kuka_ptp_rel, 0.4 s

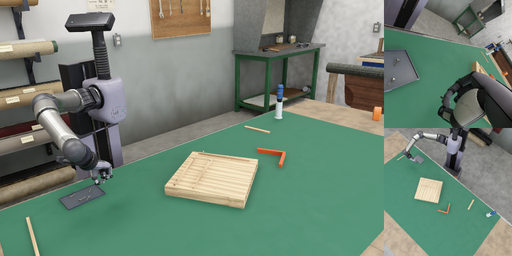R joints 125 61 27 65 -25 -84 -116, 454 -380 90, 1 -1 -100, -12 99 -1, 0, tips 14 34 90, 16 45 91, 5 37 57, -9 35 51. Torso joints 675. Base. Camera 1284 -924 654, -56 74 -37, 80 59 -4

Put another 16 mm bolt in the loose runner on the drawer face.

PTP_REL {A1 1.95, A2 1.13, A3 -1.02, A4 2.12, A5 1.28, A6 8.46, A7 8.69}
SET_thumb({thumb_x 1.0, thumb_y -0.8, thumb_z -0.1})
